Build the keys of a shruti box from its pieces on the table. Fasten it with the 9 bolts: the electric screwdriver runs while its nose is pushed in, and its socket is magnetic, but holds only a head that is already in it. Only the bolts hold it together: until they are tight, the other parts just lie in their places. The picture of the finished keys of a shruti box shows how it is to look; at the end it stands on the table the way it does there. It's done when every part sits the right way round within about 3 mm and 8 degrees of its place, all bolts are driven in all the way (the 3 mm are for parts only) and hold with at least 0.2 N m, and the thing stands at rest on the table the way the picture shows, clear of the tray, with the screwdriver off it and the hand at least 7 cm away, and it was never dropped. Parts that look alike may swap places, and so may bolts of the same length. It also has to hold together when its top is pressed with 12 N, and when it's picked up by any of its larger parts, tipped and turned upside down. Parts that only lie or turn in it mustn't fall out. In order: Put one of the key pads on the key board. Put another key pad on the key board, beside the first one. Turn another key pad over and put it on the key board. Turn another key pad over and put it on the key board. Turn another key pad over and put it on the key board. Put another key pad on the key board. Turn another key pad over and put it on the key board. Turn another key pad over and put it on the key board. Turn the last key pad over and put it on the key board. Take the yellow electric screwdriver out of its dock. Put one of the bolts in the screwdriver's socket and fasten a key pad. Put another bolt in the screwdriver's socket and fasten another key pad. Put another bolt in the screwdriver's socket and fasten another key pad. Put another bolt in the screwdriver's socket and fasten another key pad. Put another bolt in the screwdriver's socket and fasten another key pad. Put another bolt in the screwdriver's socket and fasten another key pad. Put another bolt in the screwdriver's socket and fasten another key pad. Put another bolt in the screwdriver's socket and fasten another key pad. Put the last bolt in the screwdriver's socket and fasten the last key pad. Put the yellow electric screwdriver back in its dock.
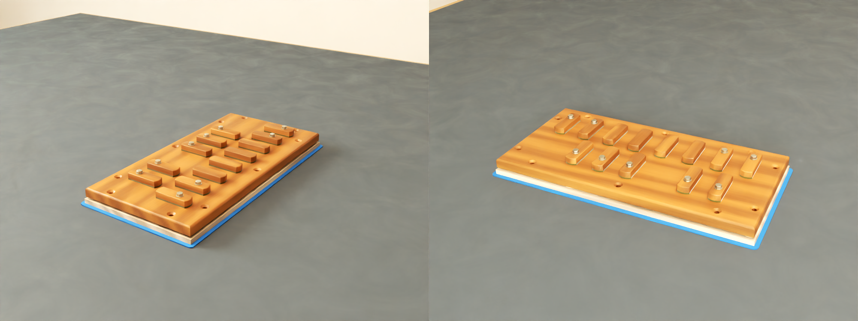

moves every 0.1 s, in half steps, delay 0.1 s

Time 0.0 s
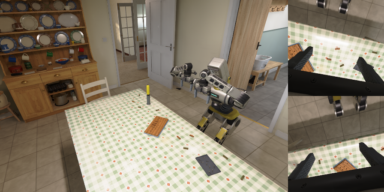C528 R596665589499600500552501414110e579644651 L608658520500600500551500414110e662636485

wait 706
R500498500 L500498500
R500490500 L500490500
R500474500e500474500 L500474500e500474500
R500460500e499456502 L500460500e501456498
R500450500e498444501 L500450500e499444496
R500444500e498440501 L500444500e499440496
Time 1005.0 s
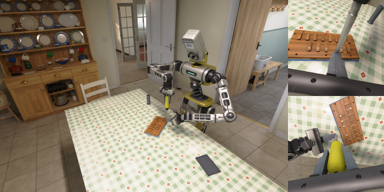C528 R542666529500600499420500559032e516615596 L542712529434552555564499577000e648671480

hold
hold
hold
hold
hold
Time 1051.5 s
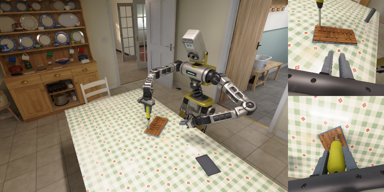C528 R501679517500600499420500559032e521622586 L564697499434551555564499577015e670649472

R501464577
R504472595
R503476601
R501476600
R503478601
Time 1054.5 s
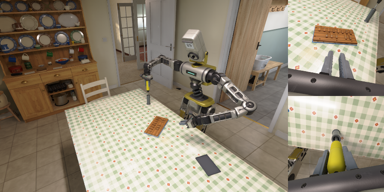C528 R504677637500600499420500559032e548620695 L564697499434551555564499577015e670649472

R501534498
R500526500
R502524501
R502520501
hold
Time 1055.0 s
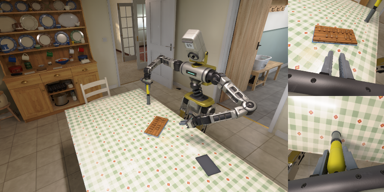C528 R504688637499600499420500559032e547620694 L564697499434551555564499577015e670649472

hold
hold
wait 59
R500504500500500500524
hold
hold
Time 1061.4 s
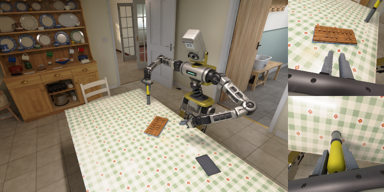C528 R504689637500600499420500559050e547620694 L564697499434551555564499577015e670649472

R500500500
R500496500
R501484498
R499470498
R499448498
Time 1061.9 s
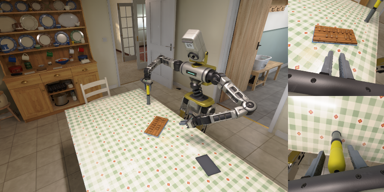C528 R504687637500600499420500559056e547620694 L564697499434551555564499577015e670649472

R499428498
R502418501
R504418501
R502436501
R498460499
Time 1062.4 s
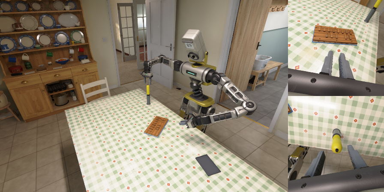C528 R504667637499600499420500559056e548619694 L564697499434551555564499577015e670649472

R498482499
hold
R500500500
hold
hold
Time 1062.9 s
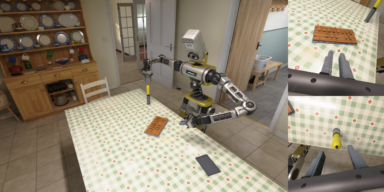C528 R504663637500600499420500559056e547619694 L564697499434551555564499577015e670649472

hold
hold
hold
hold
hold
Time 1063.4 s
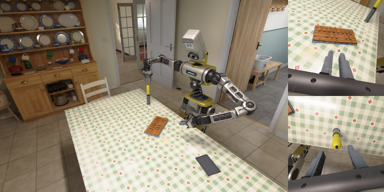C528 R504664637500600499420500559056e547619694 L564697499434551555564499577015e670649472

done
